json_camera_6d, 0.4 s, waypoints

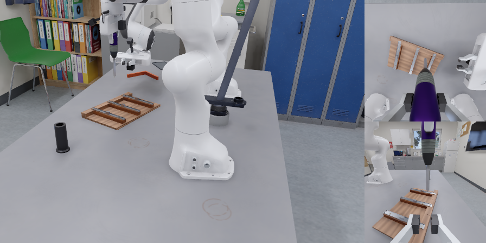R -273 -283 1618, -20 47 -86, -98 -13 16, 16. L -298 -357 1444, -4 90 43, 19 -42 89, 35. Camera 632, 5 -90 -44
{"right": {"position": [-0.273, -0.283, 1.618], "rotation": [0.038, -0.875, -0.483, -0.979, -0.129, 0.156], "gripper": 0.016}, "left": {"position": [-0.298, -0.357, 1.444], "rotation": [-0.980, -0.117, 0.159, 0.194, -0.416, 0.889], "gripper": 0.035}}

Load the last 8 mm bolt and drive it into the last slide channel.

{"right": {"position": [-0.262, -0.337, 1.666], "rotation": [0.031, -0.857, -0.515, -0.981, -0.126, 0.150], "gripper": 0.016}, "left": {"position": [-0.332, -0.307, 1.402], "rotation": [-0.981, -0.113, 0.158, 0.191, -0.416, 0.889], "gripper": 0.000}}
